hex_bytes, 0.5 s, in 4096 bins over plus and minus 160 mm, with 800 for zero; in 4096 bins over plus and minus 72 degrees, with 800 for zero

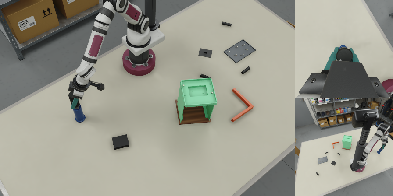R -312 1230 772, -35 94 2, 4 -1 100, 35. Camera 2135, 0 84 54, 100 0 0

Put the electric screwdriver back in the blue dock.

7F180782D8077FF8034C3
